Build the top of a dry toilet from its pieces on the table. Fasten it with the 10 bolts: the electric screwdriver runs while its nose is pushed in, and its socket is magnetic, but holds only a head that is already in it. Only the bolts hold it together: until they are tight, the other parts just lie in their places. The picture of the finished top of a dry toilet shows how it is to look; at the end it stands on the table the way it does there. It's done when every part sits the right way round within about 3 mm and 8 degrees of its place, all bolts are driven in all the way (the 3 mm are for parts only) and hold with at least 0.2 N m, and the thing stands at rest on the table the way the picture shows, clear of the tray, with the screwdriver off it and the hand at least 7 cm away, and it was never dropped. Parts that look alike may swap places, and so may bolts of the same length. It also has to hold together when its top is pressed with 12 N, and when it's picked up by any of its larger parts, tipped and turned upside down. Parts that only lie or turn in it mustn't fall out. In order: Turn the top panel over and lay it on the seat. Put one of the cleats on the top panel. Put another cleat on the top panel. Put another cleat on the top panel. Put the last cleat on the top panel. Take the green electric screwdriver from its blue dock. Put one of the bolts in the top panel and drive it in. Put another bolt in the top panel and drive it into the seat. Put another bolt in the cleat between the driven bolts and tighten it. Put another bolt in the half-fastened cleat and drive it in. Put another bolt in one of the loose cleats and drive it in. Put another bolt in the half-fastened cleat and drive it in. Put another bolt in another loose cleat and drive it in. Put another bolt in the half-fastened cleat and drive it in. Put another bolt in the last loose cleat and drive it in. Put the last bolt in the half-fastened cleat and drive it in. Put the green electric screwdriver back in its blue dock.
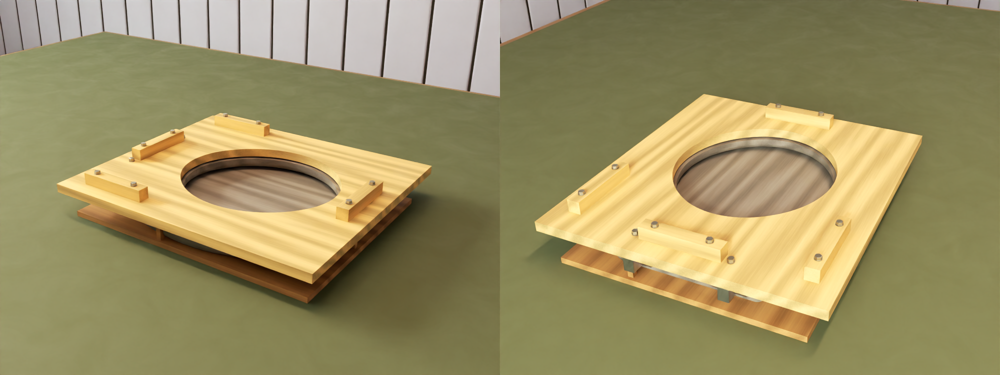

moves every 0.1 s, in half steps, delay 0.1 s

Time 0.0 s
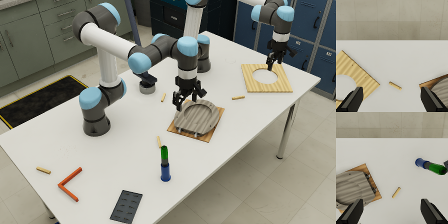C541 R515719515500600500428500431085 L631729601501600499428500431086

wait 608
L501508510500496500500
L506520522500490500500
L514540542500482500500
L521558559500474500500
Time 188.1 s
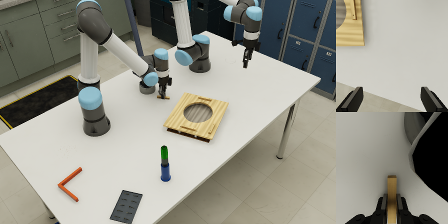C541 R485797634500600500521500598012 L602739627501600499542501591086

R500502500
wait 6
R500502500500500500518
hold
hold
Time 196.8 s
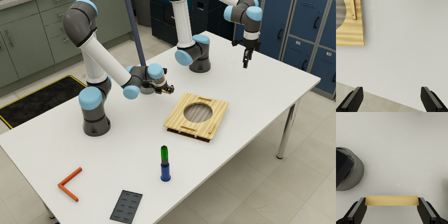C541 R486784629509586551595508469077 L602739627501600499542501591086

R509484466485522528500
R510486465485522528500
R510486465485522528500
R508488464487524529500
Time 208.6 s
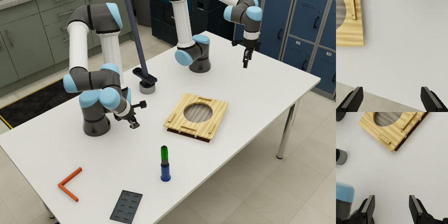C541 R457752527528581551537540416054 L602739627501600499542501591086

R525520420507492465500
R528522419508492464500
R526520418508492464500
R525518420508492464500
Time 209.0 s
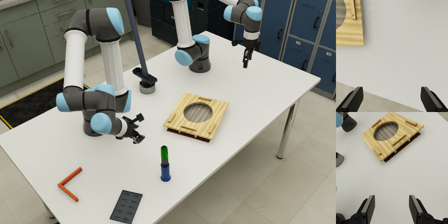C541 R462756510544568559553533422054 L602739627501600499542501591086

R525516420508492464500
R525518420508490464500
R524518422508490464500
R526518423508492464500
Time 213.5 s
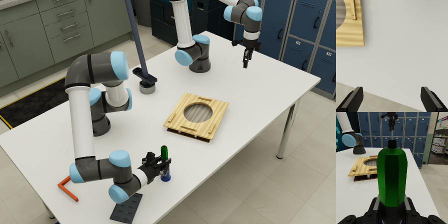C541 R490770486561521576578499437030 L602739627501600499542501591086

R502484501 L489496483500492500500
R502462501 L476492464502486501500
R503440499 L459484441500476500500
R501428498 L448476424500470500500
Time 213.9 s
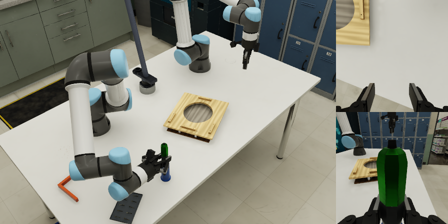C541 R491765486561521576578500437030 L599738622501600500534500594054

R499426497 L441472420500466500500
R496426498 L434474419499464502500
R497426501 L434472419497464501500
R506438510 L437472418499466502500
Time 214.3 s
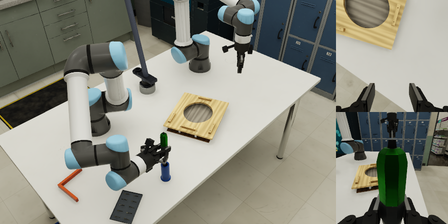C541 R490747486561522576578500437030 L584731602501600499506501600055

R524456527502498501500 L439472415499464502500
R543478546502496501500 L439474415499464502500
R558494561501494498500 L438472421499466502500
R565502569501494498500 L435472422499464502500
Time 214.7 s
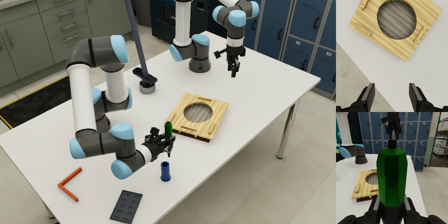C541 R499741495559521578580500440030 L570725584501600500479500598055

R565502574500494500500 L436476420497464501500
R564500575498494499500 L438478417499466502500
R566502576498494499500 L437476414499466502500
R567504575500494500500 L436474413499464502500
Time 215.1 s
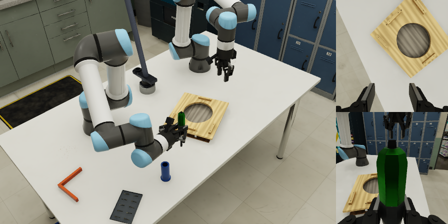C541 R511742510555521581583500444030 L559720569500600500457501590055

R567506575500496500500 L436472416499464502500
R563506573501496498500 L440472418500464500500
R559504568501496498500 L441474420500466500500
R545502551500496500500 L441476420499466502500
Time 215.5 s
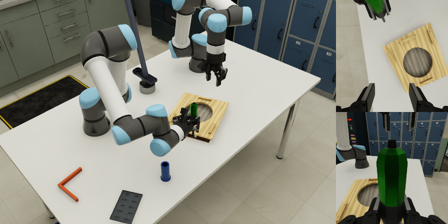C541 R525743526551521583585500447030 L545714551501600500434501575055

R522500526 L443476420499464502500
L450482425499468502500
L456498438499474502500
L469512456499482502500
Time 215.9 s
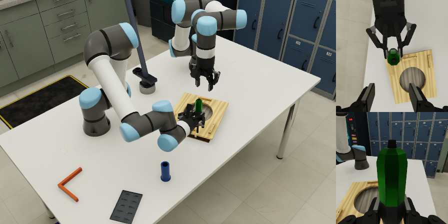C541 R529743531550521584586500449030 L532710533500600499416501555055

R501498498 L485524478
L497524494500498500500
L500514500
R500500500
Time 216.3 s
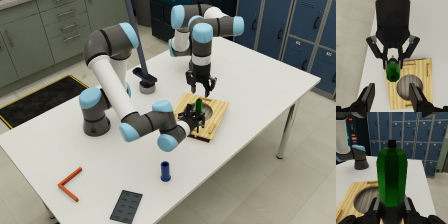C541 R530743531550521584586500448030 L530714530500600499414501552055

hold
hold
hold
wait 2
L498504499500500500490
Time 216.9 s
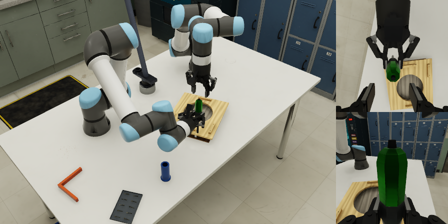C541 R530743531550521584586500448030 L530714530500600499415501552055

L497514496
L497526496
L496536498
L497540501
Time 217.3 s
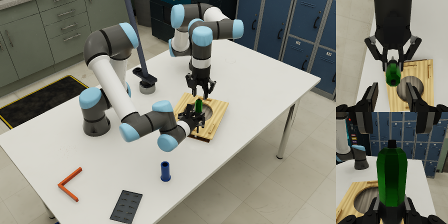C541 R530743531550521584586500448030 L530718530500600499415500552045

L496544503
L496544503500502500500
L497544501
L498540499500500500500
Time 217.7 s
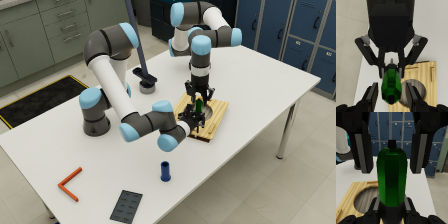C541 R530743531550521584586500448030 L529729530500600500415500553045

L500528500
L500516500
L500506500500500500500
hold
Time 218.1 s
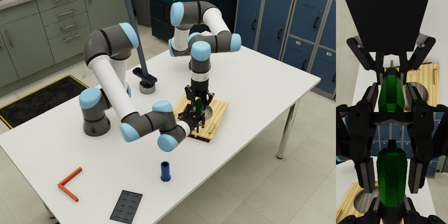C541 R530743531550521584586500448030 L529733530500600500415500552045

L500500500
L500500500500500500474
L500500500
hold
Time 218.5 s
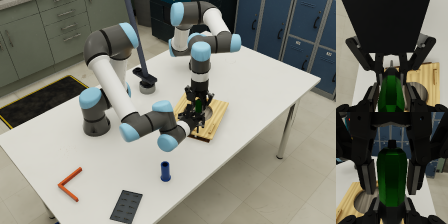C541 R529743531550521584586500449030 L529733530500600500415500552030

hold
hold
hold
hold
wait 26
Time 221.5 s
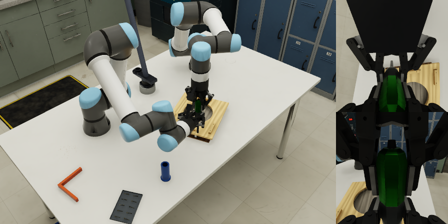C541 R529743531550521584586499448030 L529733530500600500415500552030

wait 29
R500500500500500500524
hold
hold
R500500500
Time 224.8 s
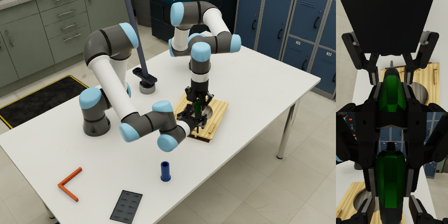C541 R530743531551521584586499448054 L529733530500600500415500552030

R497498494
R490496485
R479492468
R469490452
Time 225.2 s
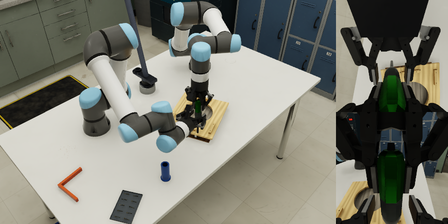C541 R527742527551521584586499448054 L529733530500600500415500552030

R464488440499500502500
R459490437499502506500
R461498445495504513466
R463510455492506523500
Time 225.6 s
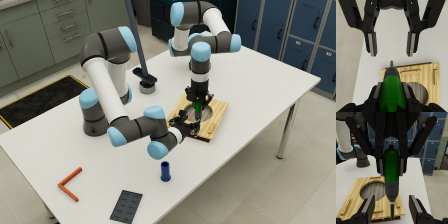C541 R519740514551525582584503446054 L529733530500600500415500552030

R465516463488506530500
R466520466486508534500
R467522469486508534500
R467526469486510534500
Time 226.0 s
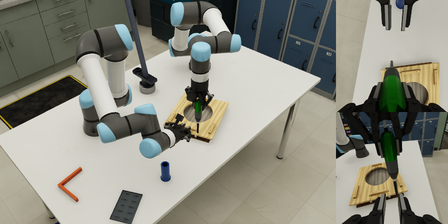C541 R511745506548543576579517441020 L529733530500600500415500552030

R467526469484510534500
R467522469483510536500
R467520469485510535500
R464524469485510535500
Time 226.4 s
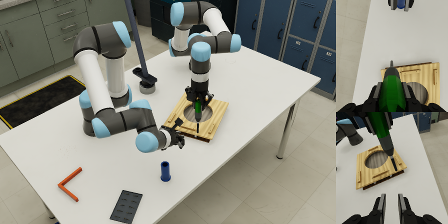C541 R504750499540562568568529433020 L529733530500600500415500552030

R464524469485508535500
R464522469485508535500
R464524469485510535500
R466526470484510534500
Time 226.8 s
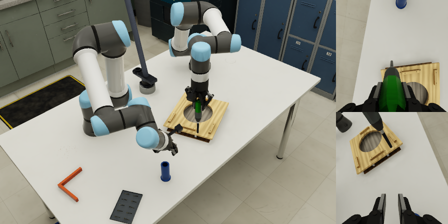C541 R496755492527577558555538425020 L529733530500600500415500552030

R466526470484508534500
R466526470485508535500
R466526470485510535500
R466524470485508535500
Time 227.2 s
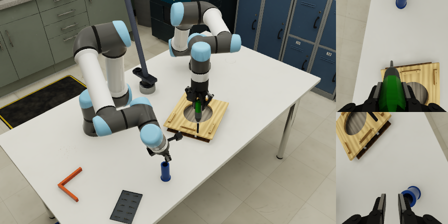C541 R489760486512586550541541419020 L529733530500600500415500552030

R467520469485508535500
R468520467485508535500
R466520466485510537500
R466522466485510537500
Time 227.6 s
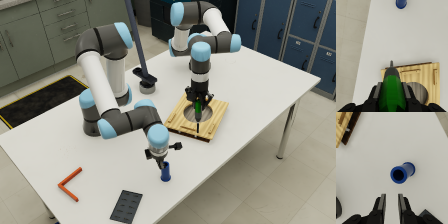C541 R481764478489591539522541411020 L529733530500600500415500552030

R467522469485508535500
R465522472485508535500
R465522472485508535500
R467520469485508535500
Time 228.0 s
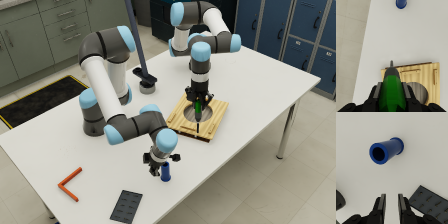C541 R473769471469590531506535406020 L529733530500600500415500552030

R467520469485508535500
R466520470485508535500
R464522469485508535500
R465520472485508535500
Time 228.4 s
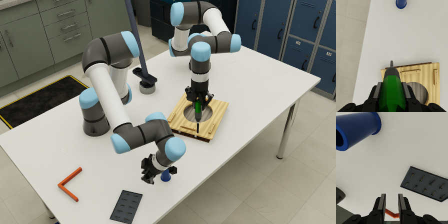C541 R466773464449582525492524403020 L529733530500600500415500552030

R465520472485508535500
R464520469487508536500
R465520468487510536500
R464520469485510535500
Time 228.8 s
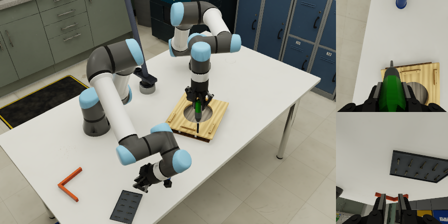C541 R459777458433571522482513403020 L529733530500600500415500552030

R466524475488508530500
R468532483492504523500
R474534493494502515500
R484532500
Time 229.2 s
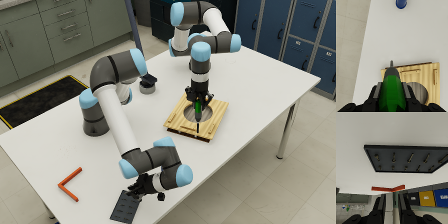C541 R452783454421558521475501403020 L529733530500600500415500552030

R492524502
hold
hold
hold
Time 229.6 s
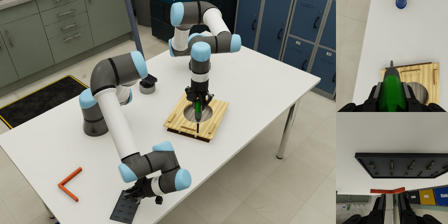C541 R450787454421557520475500403020 L529733530500600500415500552030

hold
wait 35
R500500500500500500491
R497506501
R496512500
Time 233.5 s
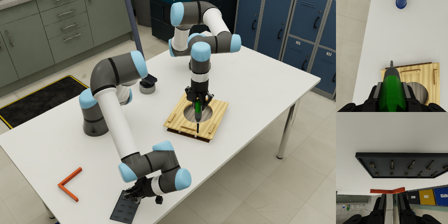C541 R450787454421557520475500403011 L529733530500600500415500552030

R493522501
R491530504
R488534505
R488530505
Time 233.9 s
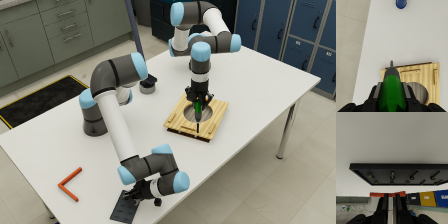C541 R448793454421557520475500403011 L529733530500600500415500552030

R494524503
R497518501
R500510500
hold
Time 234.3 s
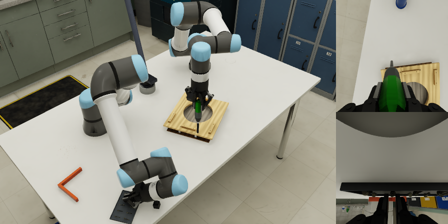C541 R447797455420557520475500403011 L529733530500600500415500552030

R500504500500500500489
hold
hold
R501500498
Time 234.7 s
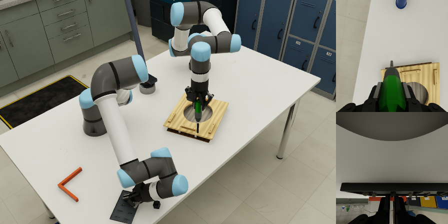C541 R447797455420557521475500403006 L529733530500600500415500552030

hold
hold
R500504500
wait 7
R500500500
R499488502
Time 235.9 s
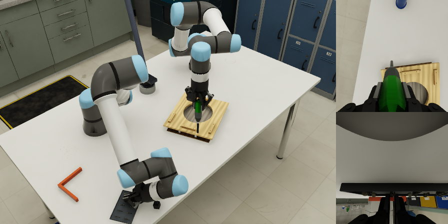C541 R447797455420557520475500403006 L529733530500600500415500552030

R499470502
R503450504499500497500
R509440516497502494500
R521450541492504485500
